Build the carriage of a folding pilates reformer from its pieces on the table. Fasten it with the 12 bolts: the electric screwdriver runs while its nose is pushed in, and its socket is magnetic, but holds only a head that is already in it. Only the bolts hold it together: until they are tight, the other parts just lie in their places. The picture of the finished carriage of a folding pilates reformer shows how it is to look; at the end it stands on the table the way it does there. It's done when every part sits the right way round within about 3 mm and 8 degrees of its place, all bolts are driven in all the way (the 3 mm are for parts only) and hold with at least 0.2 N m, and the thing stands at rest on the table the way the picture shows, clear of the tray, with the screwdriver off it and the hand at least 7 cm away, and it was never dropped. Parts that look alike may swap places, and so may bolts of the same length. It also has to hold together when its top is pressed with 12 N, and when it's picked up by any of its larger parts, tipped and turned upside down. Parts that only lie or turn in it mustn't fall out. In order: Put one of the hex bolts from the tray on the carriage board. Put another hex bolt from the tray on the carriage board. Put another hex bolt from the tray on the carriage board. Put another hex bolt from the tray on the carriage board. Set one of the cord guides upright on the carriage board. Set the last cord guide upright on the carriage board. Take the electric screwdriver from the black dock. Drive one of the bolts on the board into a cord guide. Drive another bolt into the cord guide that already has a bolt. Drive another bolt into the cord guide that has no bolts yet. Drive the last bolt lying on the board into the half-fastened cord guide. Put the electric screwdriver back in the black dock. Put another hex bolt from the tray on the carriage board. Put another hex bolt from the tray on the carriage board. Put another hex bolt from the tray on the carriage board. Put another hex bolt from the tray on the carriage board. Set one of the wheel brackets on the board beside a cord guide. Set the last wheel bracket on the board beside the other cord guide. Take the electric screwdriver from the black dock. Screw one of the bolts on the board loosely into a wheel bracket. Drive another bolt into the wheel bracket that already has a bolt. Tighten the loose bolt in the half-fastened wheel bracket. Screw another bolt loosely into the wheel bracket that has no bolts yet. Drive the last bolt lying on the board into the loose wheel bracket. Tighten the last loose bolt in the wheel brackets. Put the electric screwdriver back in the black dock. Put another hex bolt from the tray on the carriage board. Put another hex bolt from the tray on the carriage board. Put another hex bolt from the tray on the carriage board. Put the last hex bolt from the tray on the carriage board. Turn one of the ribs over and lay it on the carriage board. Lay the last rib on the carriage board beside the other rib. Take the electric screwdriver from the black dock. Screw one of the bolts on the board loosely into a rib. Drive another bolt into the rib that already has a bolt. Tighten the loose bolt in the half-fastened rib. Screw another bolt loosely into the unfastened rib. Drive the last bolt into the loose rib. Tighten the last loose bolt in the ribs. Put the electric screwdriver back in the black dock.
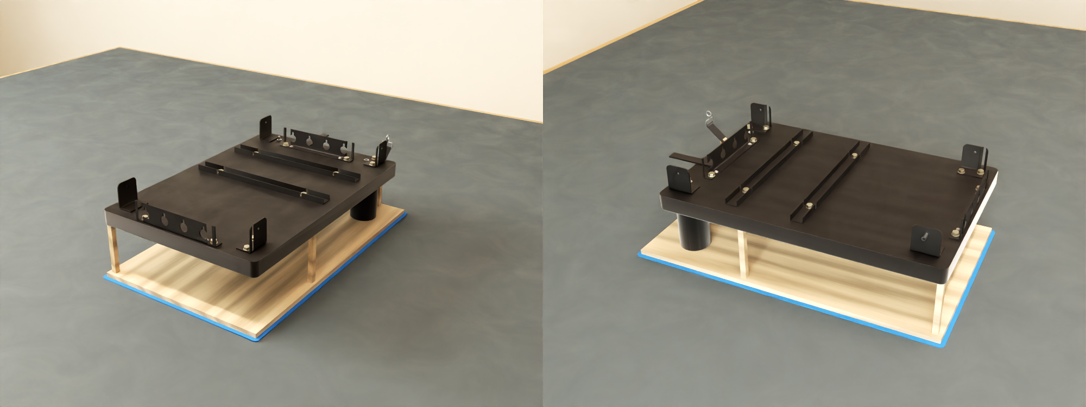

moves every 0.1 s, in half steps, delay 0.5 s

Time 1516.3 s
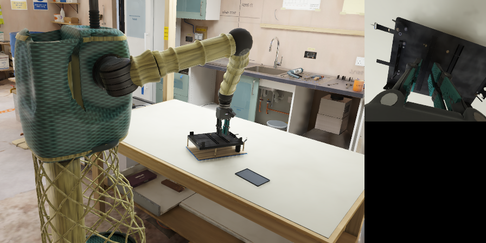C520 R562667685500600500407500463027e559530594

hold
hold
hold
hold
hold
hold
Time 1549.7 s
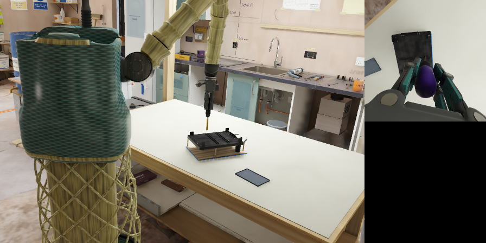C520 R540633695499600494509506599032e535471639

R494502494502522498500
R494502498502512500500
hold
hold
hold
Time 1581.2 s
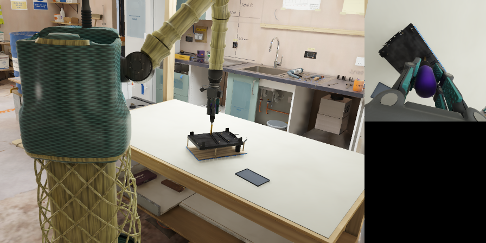C520 R547640694501600501552499585032e536473642

R498494500
hold
hold
hold
hold
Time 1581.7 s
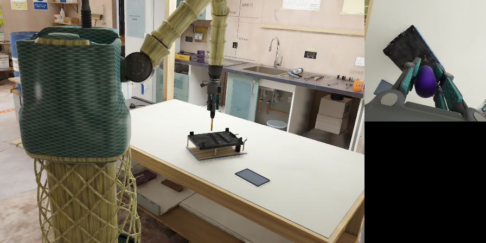C520 R547634694502600501552498585032e534470637

hold
R500498498 B500500497
R506498488500502500500 B500500486
R520498468500506500500 B500500471
R533496444502510500500 B500500457
R537496432502512500500 B500500445
R529496434500512500500e492490476 B500500436
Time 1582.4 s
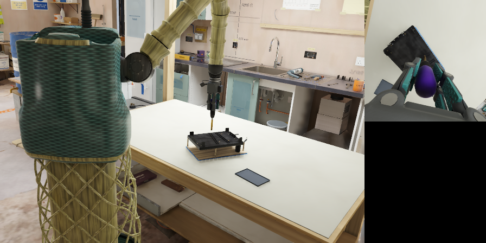C520 R547634693502600501552499585032e534470637

R519498446498510500500e482486504 B500500432
R510496464498506498500 B500500431
Re494494508 B500500437
R494494508 B500500445
R492496532498496500500e506506508 B500500456
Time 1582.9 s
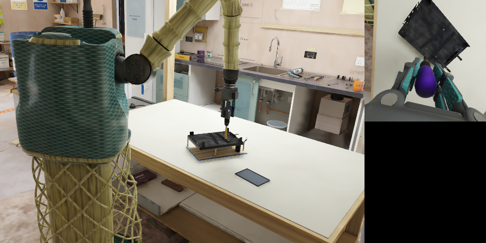C520 R569634650501600501573498569032e540469603

R493500552498492500500 B500500471
R491500570500488500500e510508526 B500500487
R487496580500486500500
R487494570500490500500
R489494546502494500500e508506512
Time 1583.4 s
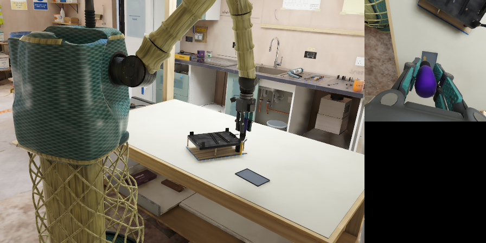C520 R578633608502600500587499549032e538468572

R494496522502496500500e510510490
hold
R500500502
hold
hold
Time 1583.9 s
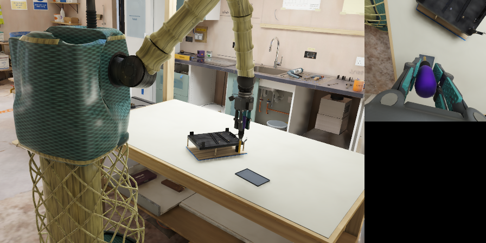C520 R576633621502600499583499556032e540469577

hold
hold
hold
hold
hold
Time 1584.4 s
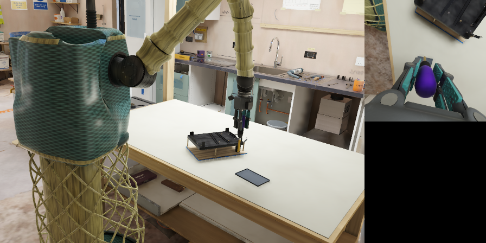C520 R576634622501600500583499556032e541470576

R496496504
R494498514500496502500
R492500528500492504500
R485500548502488506500
R479500568502482510500
